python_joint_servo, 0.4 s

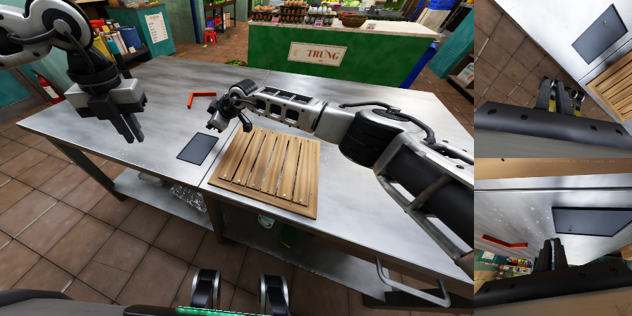R joints 77 1 -85 58 -101 45 -27, 587 139 827, 35 57 -74, -94 21 -27, 6. L joints 104 64 -92 114 -80 97 -114, 390 270 931, 0 -1 -100, 25 -97 0, 12. Torso joints 311. Base. Head 4 48. Camera 118 6 1182, 66 5 -75, 8 -100 0
right.servo_j([1.349, 0.026, -1.489, 1.017, -1.760, 0.788, -0.477])
right.gripper.move(0.006)
left.servo_j([1.809, 1.111, -1.597, 1.992, -1.392, 1.696, -1.993])
left.gripper.move(0.012)
torso.move(0.311)
base.move(0.000, 0.000, 0.000)
head.move(0.076, 0.844)

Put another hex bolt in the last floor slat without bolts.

right.servo_j([1.481, 0.169, -1.628, 1.229, -1.863, 0.964, -0.640])
right.gripper.move(0.004)
head.move(0.074, 0.844)
